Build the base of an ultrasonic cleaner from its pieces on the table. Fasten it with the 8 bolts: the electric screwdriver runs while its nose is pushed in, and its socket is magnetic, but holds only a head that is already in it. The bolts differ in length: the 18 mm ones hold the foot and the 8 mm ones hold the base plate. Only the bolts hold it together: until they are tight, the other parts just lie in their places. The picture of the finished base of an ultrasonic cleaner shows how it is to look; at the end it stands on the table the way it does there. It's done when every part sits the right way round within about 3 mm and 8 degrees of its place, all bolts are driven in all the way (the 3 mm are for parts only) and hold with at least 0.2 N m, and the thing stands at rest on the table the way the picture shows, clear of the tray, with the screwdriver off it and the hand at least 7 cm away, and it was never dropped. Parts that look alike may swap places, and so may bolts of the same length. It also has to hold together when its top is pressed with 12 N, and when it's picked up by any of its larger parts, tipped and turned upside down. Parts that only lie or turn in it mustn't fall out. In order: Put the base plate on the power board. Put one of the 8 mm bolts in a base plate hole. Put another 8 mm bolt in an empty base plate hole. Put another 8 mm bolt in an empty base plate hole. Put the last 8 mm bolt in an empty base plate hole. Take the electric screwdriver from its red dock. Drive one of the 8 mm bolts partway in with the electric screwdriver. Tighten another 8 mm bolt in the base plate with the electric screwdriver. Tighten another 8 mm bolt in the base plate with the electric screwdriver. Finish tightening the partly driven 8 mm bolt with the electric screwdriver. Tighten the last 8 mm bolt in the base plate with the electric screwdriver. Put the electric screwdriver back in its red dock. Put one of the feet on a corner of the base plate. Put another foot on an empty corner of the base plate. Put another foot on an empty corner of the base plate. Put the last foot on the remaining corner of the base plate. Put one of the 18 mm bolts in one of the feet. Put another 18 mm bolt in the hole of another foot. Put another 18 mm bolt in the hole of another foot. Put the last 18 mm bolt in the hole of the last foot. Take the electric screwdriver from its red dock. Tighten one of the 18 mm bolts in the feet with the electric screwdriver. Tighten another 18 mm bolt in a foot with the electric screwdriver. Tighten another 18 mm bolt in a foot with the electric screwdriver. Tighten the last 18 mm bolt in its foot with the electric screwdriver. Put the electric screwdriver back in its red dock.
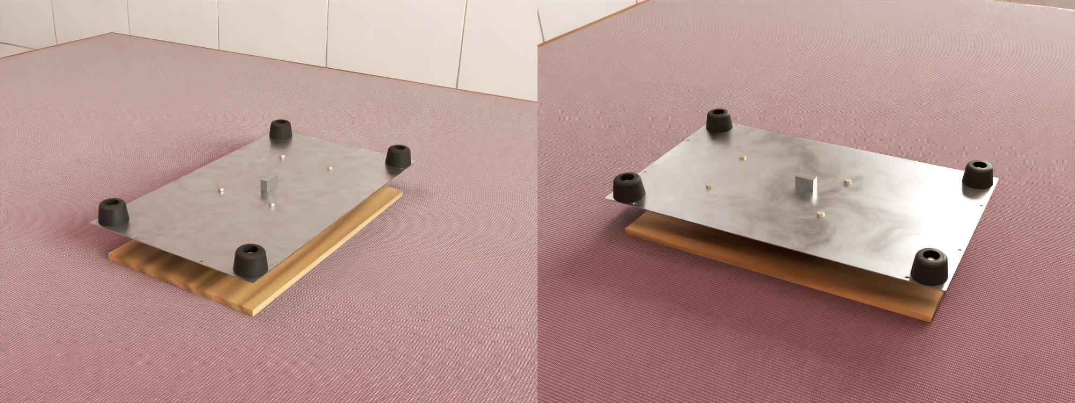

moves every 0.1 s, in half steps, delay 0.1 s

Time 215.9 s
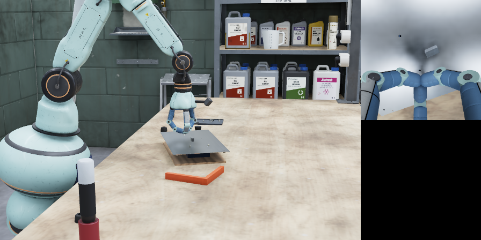C512 R500608683500600499428500430000t500492633i507503632m493503632e443480682

R500510500
R500504500
hold
hold
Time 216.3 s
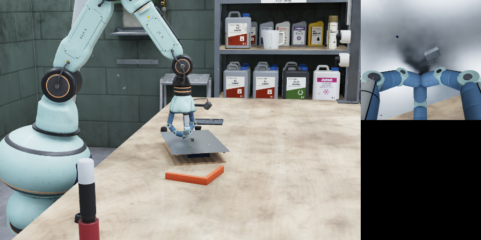C512 R500609682500600499428500430000t500492633i507503632m493503632e444480682

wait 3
R500502500
R500504500t500503497
R500504500
hold
hold
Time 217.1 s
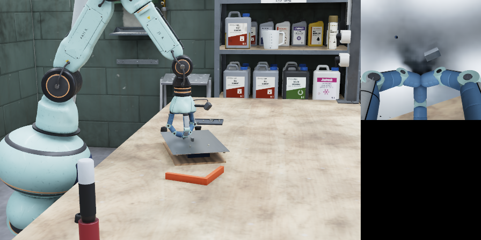C512 R500610682500600499428500430000t500492632i507503632m493503632e444481682

hold
Rm502499499
hold
hold
R500502500
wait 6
R500502502
hold
